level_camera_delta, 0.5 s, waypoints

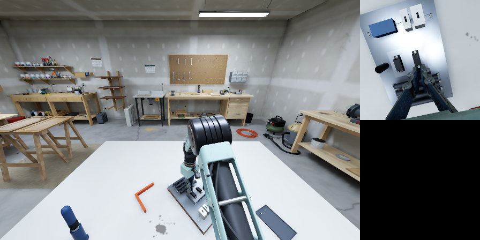R 61 655 518, 3 100 -6, -77 -2 -63, 6. Base. Camera 721, 0 37 93, 100 0 0

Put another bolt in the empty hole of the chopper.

R500503500500500500494 B500500500
